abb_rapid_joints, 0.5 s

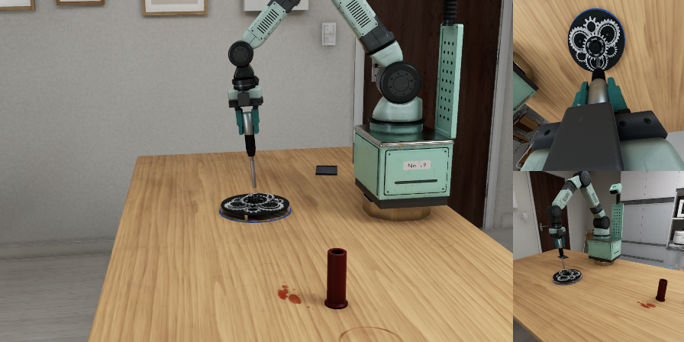R joints 12 28 2 111 -2 46 -83, 423 -110 242, -8 0 -100, 96 -26 -8, 34. Camera 613 1656 594, -11 -96 -26, -99 12 -2
MoveAbsJ [11.7,28.3,1.8,110.6,-2.5,45.6,-83.3], vmax, fine, tool0;
g_MoveTo 34.3;

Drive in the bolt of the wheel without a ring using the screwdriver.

MoveAbsJ [12.9,29.2,1.6,111.4,-2.7,44.9,-84.5], vmax, fine, tool0;
g_MoveTo 0.0;
